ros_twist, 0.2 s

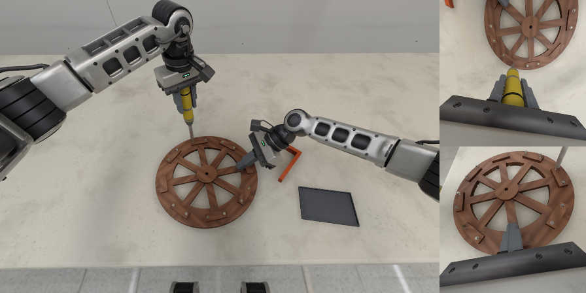R 433 -65 26, -15 66 -74, 97 23 1, 0. L 530 92 180, 0 0 -100, -60 80 0, 30. Base. Head 0 53. Camera 112 0 547, 60 0 -80, 0 -100 0

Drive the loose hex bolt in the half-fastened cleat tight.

right_twist: {linear: {x: 0.000, y: 0.000, z: 0.000}, angular: {x: 0.00, y: 0.00, z: 0.00}}
right_gripper: {position: 0.000}
left_twist: {linear: {x: 0.001, y: 0.004, z: -0.016}, angular: {x: 0.00, y: 0.00, z: 0.00}}
left_gripper: {position: 0.020}
cmd_vel: {linear: {x: 0.000, y: 0.000}, angular: {z: 0.00}}
head: {pan: 0.00, tilt: 0.00}
